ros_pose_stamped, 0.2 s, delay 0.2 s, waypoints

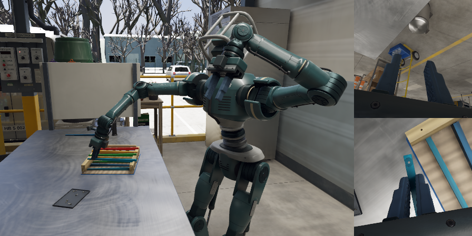R 557 -446 871, 22 -27 -94, -78 -62 0, 10. L 440 298 1279, 52 0 -86, 0 100 0, 34. Base. Camera 997 841 1387, -59 -77 -22, -79 61 1
right_pose: {position: {x: 0.5568, y: -0.4458, z: 0.8712}, orientation: {x: 0.886, y: -0.429, z: 0.161, w: 0.075}}
right_gripper: {position: 0.0098}
left_pose: {position: {x: 0.4402, y: 0.2983, z: 1.2795}, orientation: {x: -0.001, y: 0.963, z: -0.001, w: 0.268}}
left_gripper: {position: 0.0343}
base: {forward: 0.0000, left: 0.0000, turn_left: 0.000}

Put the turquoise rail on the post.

right_pose: {position: {x: 0.5601, y: -0.4978, z: 0.8822}, orientation: {x: 0.928, y: -0.310, z: 0.199, w: 0.065}}
right_gripper: {position: 0.0003}
left_pose: {position: {x: 0.4404, y: 0.2978, z: 1.2793}, orientation: {x: -0.001, y: 0.963, z: -0.001, w: 0.268}}
